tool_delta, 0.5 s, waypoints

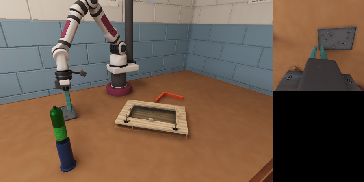R -307 362 617, 5 99 -12, -39 13 91, 12. Camera 426, 1 40 91, 100 -2 0

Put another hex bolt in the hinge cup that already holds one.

R530513543500500504500
